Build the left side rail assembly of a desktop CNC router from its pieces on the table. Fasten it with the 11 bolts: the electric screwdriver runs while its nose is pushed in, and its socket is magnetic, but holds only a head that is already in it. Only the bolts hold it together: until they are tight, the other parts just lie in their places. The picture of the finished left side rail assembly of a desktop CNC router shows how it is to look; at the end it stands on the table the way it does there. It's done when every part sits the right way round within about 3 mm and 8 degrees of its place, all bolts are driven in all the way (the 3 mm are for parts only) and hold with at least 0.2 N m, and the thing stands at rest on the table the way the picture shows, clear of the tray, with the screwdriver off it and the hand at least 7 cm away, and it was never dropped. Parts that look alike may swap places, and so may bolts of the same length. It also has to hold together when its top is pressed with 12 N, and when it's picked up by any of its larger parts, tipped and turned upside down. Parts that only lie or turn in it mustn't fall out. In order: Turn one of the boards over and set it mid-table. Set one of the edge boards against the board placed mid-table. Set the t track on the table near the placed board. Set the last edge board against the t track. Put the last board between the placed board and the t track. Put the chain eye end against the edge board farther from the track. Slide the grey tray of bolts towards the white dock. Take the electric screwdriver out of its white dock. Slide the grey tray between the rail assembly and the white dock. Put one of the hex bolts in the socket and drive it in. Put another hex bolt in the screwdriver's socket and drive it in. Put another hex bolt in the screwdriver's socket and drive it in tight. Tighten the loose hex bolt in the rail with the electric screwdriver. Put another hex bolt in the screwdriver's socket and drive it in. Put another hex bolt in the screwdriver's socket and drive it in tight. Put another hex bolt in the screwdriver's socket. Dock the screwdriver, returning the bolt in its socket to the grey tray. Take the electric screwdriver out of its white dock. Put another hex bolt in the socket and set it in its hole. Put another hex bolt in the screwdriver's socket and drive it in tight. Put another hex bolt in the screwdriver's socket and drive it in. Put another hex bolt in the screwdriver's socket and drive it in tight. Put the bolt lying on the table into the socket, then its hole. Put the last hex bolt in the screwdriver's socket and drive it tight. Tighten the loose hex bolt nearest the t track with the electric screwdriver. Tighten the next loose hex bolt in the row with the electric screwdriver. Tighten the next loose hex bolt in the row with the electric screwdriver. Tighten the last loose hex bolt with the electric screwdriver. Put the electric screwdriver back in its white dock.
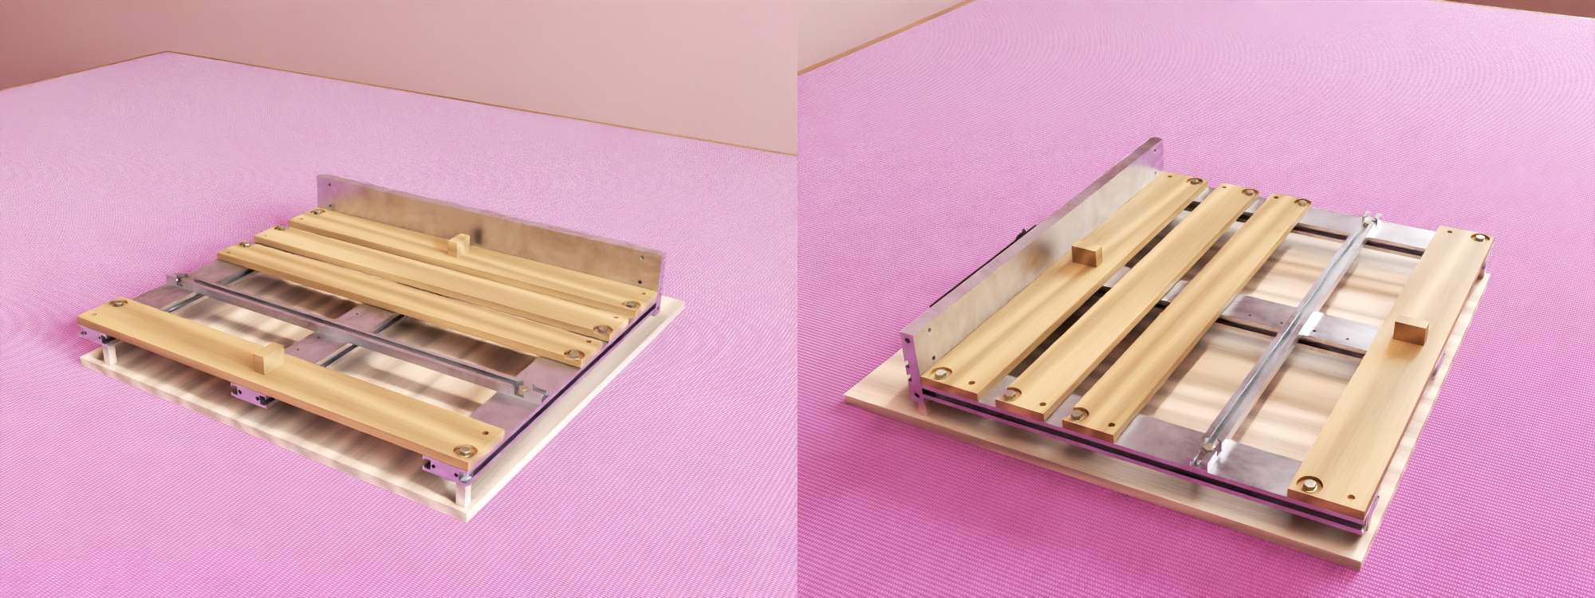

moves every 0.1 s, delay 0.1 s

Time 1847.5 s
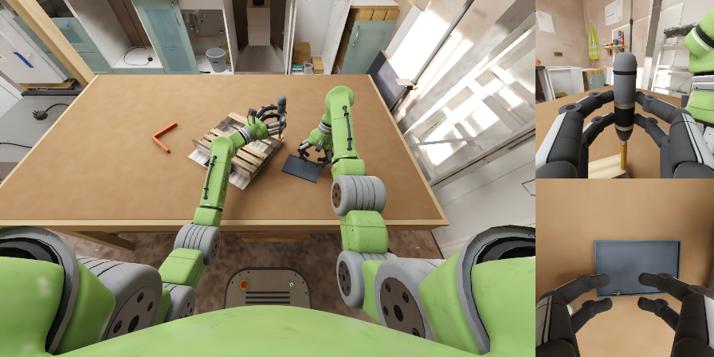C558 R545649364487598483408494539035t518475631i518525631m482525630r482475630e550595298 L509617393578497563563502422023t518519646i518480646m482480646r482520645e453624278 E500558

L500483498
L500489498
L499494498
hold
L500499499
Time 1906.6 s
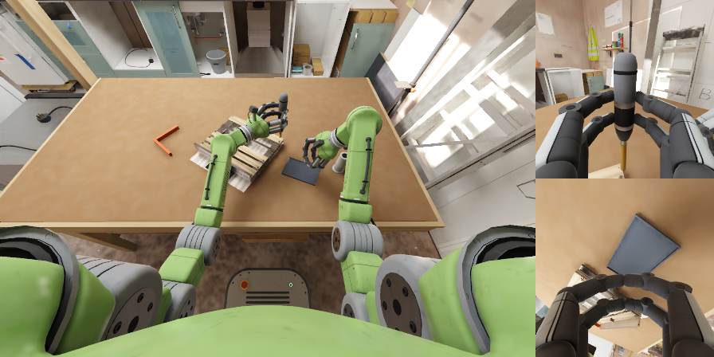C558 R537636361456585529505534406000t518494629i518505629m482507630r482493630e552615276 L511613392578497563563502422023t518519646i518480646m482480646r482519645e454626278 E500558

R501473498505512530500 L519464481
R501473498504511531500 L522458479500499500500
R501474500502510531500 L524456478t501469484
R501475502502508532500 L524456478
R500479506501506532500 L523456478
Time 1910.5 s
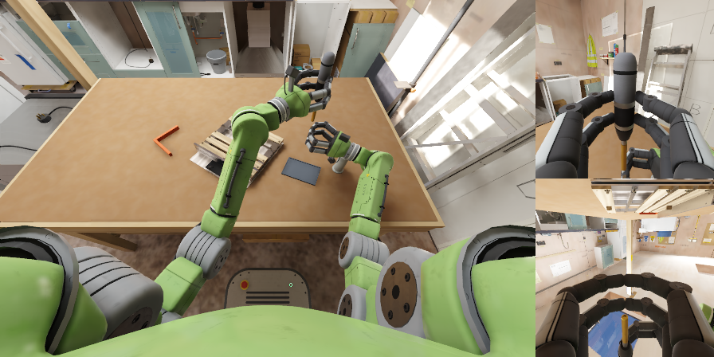C558 R535615373415490552448500415000t518494629i518505629m482506630r482493630e559624270 L534573371576497565565502424023t519519646i518480646m482480646r482519645e461614271 E500558

L500509498
L500508498
L500505499
L499503499
L499504499
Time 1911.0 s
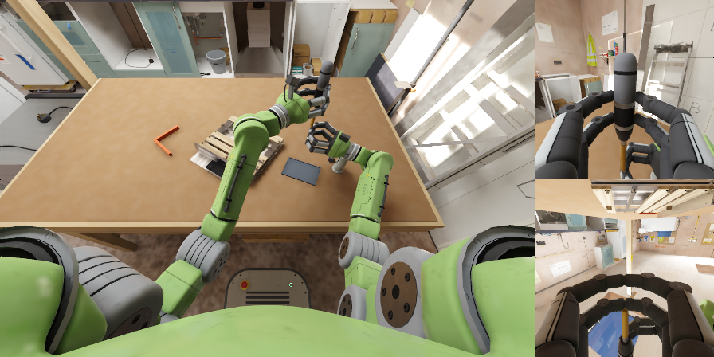C558 R535615373415490552448500415000t518494629i518505629m482506630r482493630e559624270 L534578371576497565565502424023t518519646i518480646m482480646r482519645e461616270 E500558

L498506499
L499507499
L499508500
hold
L500504499
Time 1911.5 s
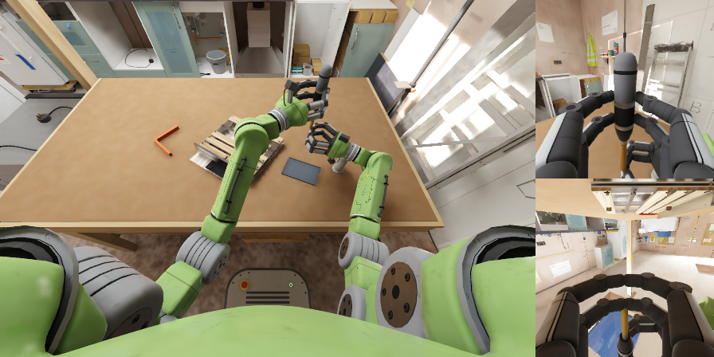C558 R535616373415490552448500415000t518494629i518505629m482507630r482493630e559624270 L534580371576497565565502424023t518519646i518480646m482480646r482519645e460617269 E500558

hold
hold
hold
L499504498
hold
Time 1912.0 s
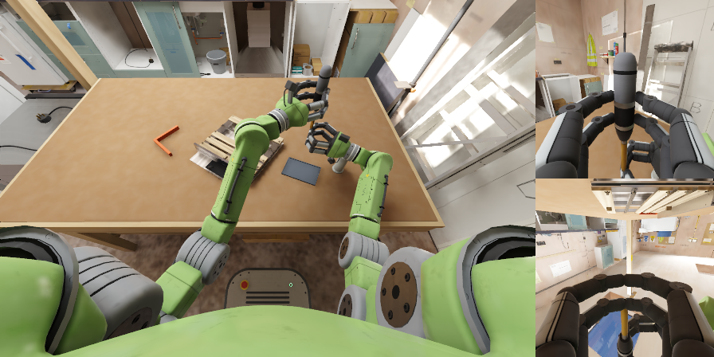C558 R535616373415490552448500415000t518494629i518505629m482507630r482493630e559624270 L534580371576497565565502424023t518519646i518480646m482480646r482520645e460617269 E500558

L499503498
hold
hold
L500503500
hold
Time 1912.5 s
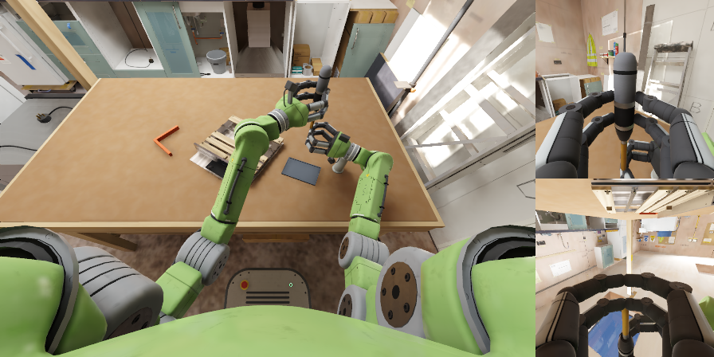C558 R535616373415490552447500415000t518494629i518505629m482507630r482493630e559624270 L534580370576497565565502424023t518519646i518480646m482480646r482520645e460617268 E500558

L499502499
L499500499
Rt500504498i500493496m500492495r500508495 L499499499
Rt500501500i500497499m500496498r500504498 L499498499
hold
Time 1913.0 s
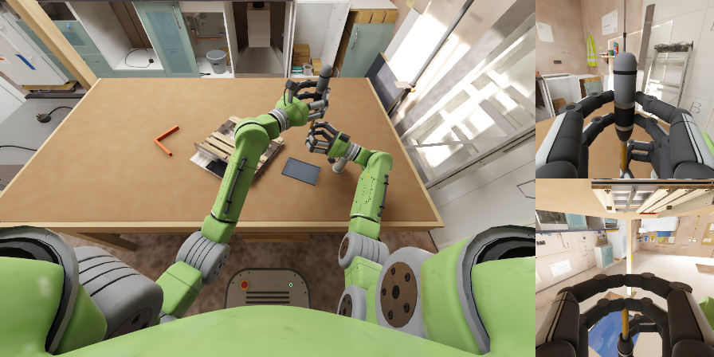C558 R535615373415490552448500415000t518494629i518505629m482506630r482493630e559624270 L534580371576497565565502424023t518519646i518480646m482480646r482520645e461617269 E500558

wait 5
Lt501469484
hold
hold
R499501499
R499504499
R498508499
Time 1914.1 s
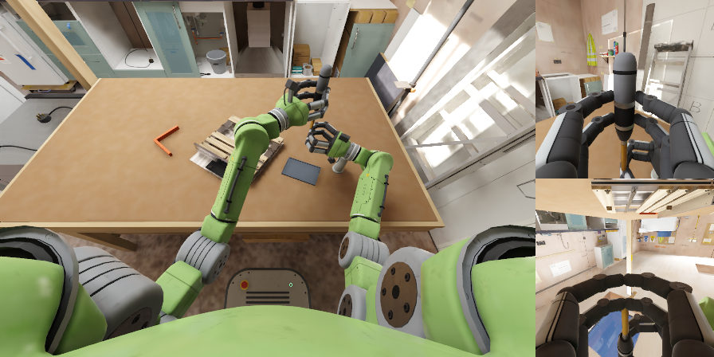C558 R535616373415490552448500415000t518493630i518506629m482506630r482493630e559624270 L534580371576498565565502424023t519519646i518480646m482480646r482520645e461617269 E500558

R498512499m500497498
R499515500i500497499r500504498
R499512500m500497499
R499506499
hold
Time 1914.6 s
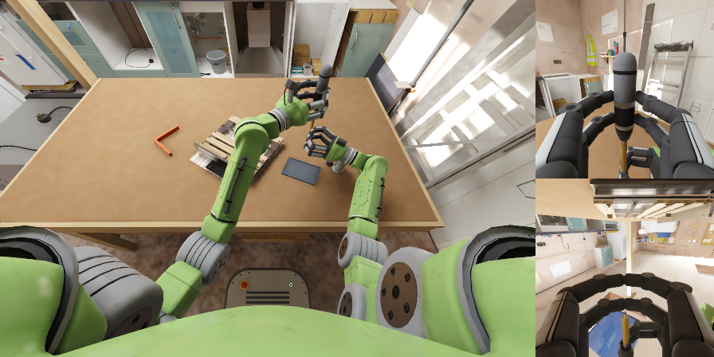C558 R535622374415490552448500415000t518493630i518506630m482506630r482494630e559626271 L534580371576497565565502424023t519519646i518480646m482480646r482520645e461617269 E500558

Rm500497498
hold
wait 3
Lt499469484
hold
hold
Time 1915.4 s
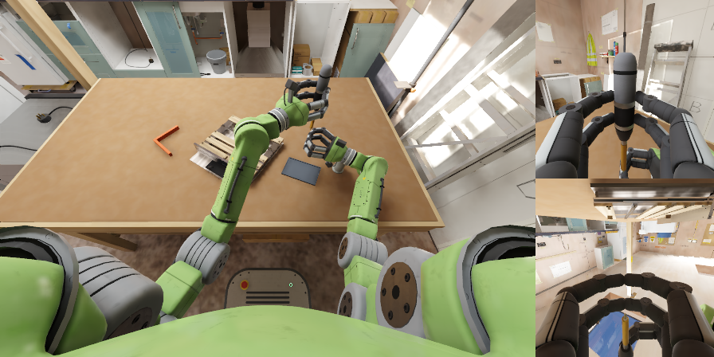C558 R535622374415490552448500415000t518493630i518506630m482505630r482494630e559626271 L534580371576497565565502424023t518519646i518480646m482480646r482519645e461617269 E500558

hold
hold
hold
hold
hold
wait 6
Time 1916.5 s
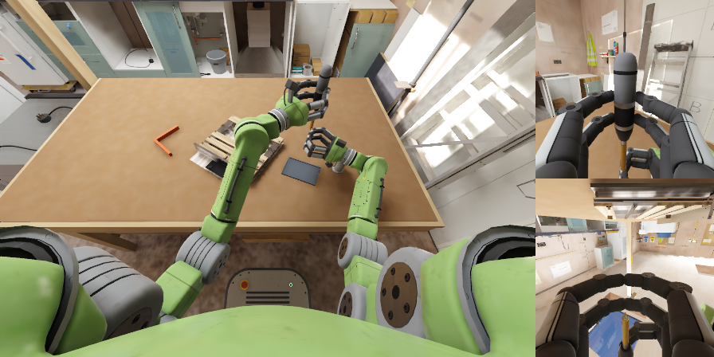C558 R535622374415490552448500415000t518493630i518506630m482505630r482494630e559626271 L534580371576497565565502424023t518519646i518480646m482480646r482519645e461617269 E500558

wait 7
Lm500543475
hold
hold
Lt501469483
Lm500543474
hold
hold
hold
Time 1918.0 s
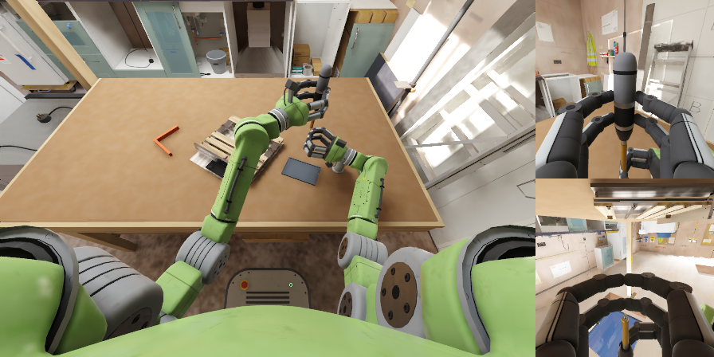C558 R535622374415490552448500415000t518493630i518506630m482505630r482494630e559626270 L534580371576497565565502424023t519519646i518480646m482480646r482519645e461617269 E500558

hold
hold
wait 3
R500499499 L498499499t500469484
R503499498 L493501503500499500500
R506499496 L487504508500498500500r500458474
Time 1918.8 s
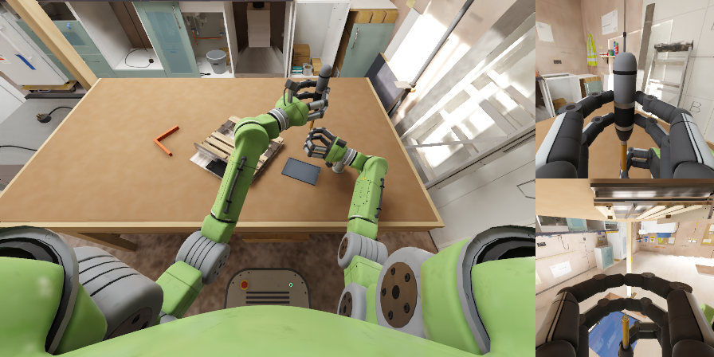C558 R535622374415490552448500415000t518493630i518506630m482505630r482494630e559626271 L534580371576497565565502424023t519519646i518480646m482480646r482519645e460617269 E500558

R509500495500501499500 L478507516500496500500
R509501497499503498500 L469510522501494500500
R501501506496506495500t500498500i500502500m500502500r500498500 L464513527501494500500
R491500517494509492500t500490501i500510500m500511500r500490500 L461515530500493500500
R481500529492512488500t500485501i500516501m500517501r500484501 L459515530500493499500
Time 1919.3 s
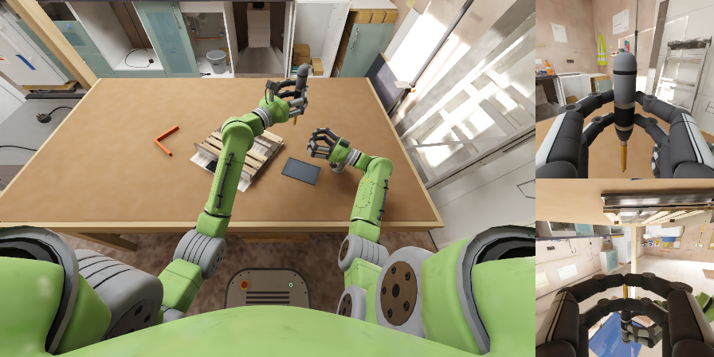C558 R538623375419497558442499418000t518492630i518507630m482506630r482493630e559626269 L519586383570497572572503430023t519519646i518480646m482480646r482519645e458618271 E500558

R474501536491515486500t500487501i500515501m500515501r500485501 L459514529500493500500
R474501538491517485500t500492500 L459512529500492500500
R480502535490517485500i500504500 L460512528500492500500
R495501530490517485500 L463514529500493500500
R510501524490518485500 L465515531500493500500
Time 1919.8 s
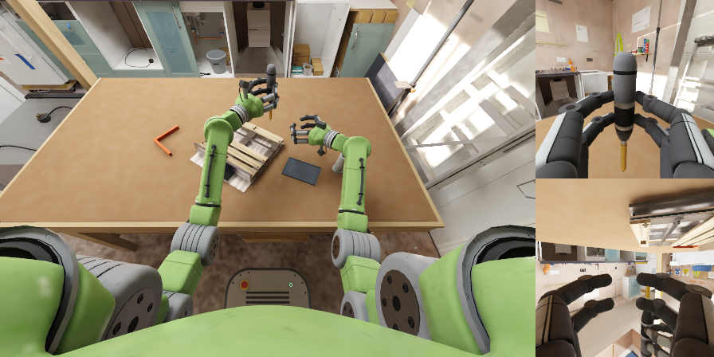C558 R528626395440527575423504437030t518477631i518523631m482522631r482477631e554622272 L498594399560497580580502440023t519519646i518480646m482480646r482519645e454620277 E500558

R523504510490518485500e495485502 L464514532501492500500
R532505494490517484500 L462514531501492500500
R536507478490517484500 L460514531500493500500
R537508469490517485500 L460515532500493500500
R534508469490516486500 L461515532500492500500
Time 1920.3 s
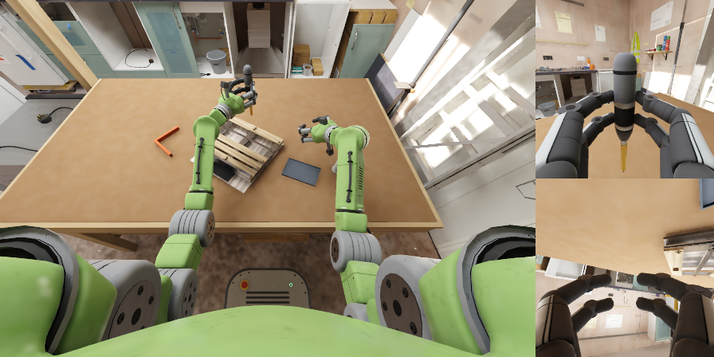C558 R544631394476553581410518461030t518477631i518523631m482523631r482477631e551618271 L477604418549497587587502451023t519519646i518480646m482480646r482519645e450620287 E500558

R530509473491515487500 L462517531500492500500
R523508480493511490500 L463517529500493500500
R515505486495507493500 L465517526500493500500
R508501492 L474516518500495500500
L483514511500496501500
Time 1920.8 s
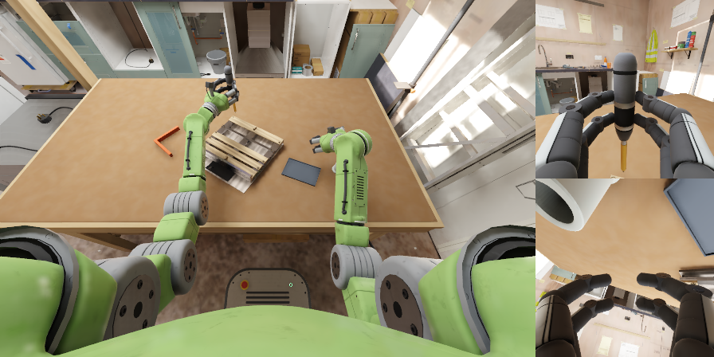C558 R557635383502565576408530476030t518477631i518523631m482523631r482477631e550617262 L457613434538496592592502462023t519519646i518480646m482480646r482519645e444617299 E500558

L492510504
L498506500
L501503498
L501499499
hold
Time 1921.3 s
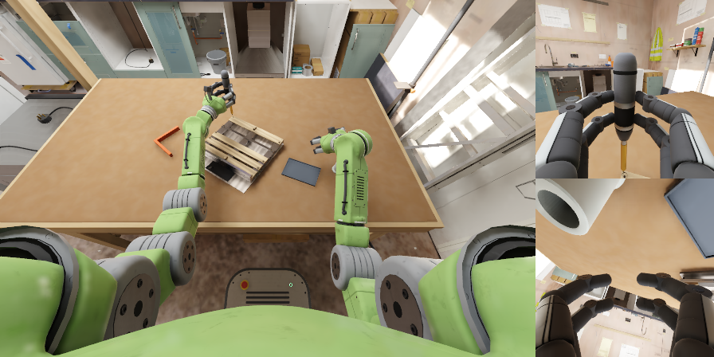C558 R558635383502565576408531476030t518477631i518523631m482523631r482477631e550617262 L454618436536496593593503464023t519519646i518480646m482480646r482519645e443617302 E500558

hold
hold
hold
hold
hold
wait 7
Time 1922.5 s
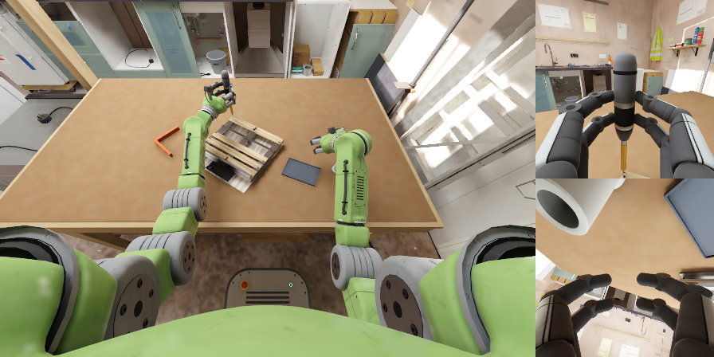C558 R558635383502565576408531476030t518477631i518523631m482523631r482477631e550617262 L454618436536496593593503464023t519519646i518480646m482480646r482519645e443617302 E500558

hold
hold
hold
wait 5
Lm501543474
Lm501543474
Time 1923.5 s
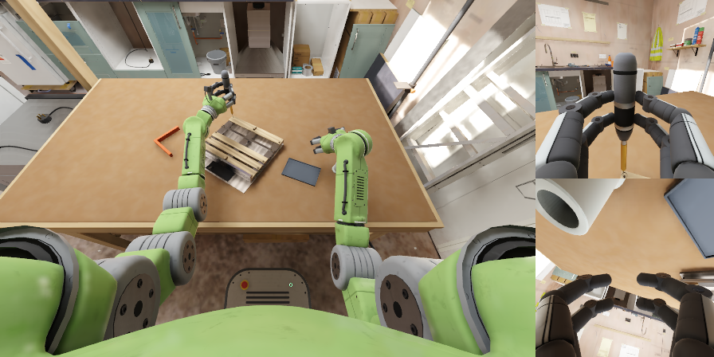C558 R558635383502565576408531476030t518477631i518523631m482523631r482477631e550617262 L454618436536496593593503464023t519519646i518480646m482480646r482519645e443617302 E500558

Lm501543474
Lm501543474
Lm501543474
Lm501543474
Lm501543474
Lm501543474
Lm501543474
Lm501543474
Lm501543474
Lm501543474
Lm501543474
Lm501543474
Lm501543474
Li501544473m501543474r501458475
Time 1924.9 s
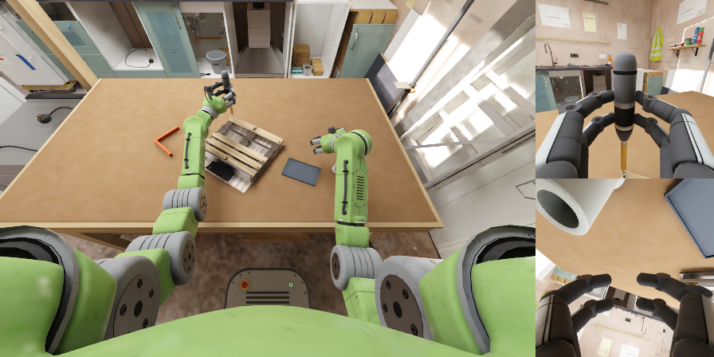C558 R558635383502565576408531476030t518477631i518523631m482523631r482477631e550617262 L454618436536496593593503464023t519519646i518480646m482480646r482519645e443617302 E500558

Li501544473m501543474r501458475
Lm501543474r501458474
Lm501543474r501458474
Li501544472m501543474r501458474
Li501544473m501543474r501458475
Li501544473m501543474r501458475
Lt499469484i501544473m501543474r501458475
Li501544472m501543474r501458474
Li501544473m501543474r501458475
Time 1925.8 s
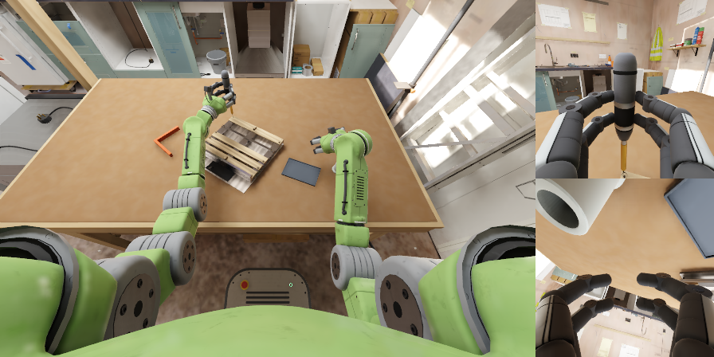C558 R558635383502565576408531476030t518477631i518523631m482523631r482477631e550617262 L454618436536496593593503464023t518519646i518480646m482480646r482519645e443617302 E500558

Li501544473m501543474r501458475
Li501544473m501543474r501458475
Li501544473m501543474r501458475
Li501544473m501543474r501458475
Li501544473m501543474r501458475
Li501544473m501543474r501458475
Li501544473m501543474r501458475
Li501544473m501543474r501458475
Li501544473m501543474r501458475
Li501544473m501543474r501458475
Li501544473m501543474r501458475
Li501544473m501543474r501458475
Li501544473m501543474
Lm501543474
hold
Lt501469484
hold
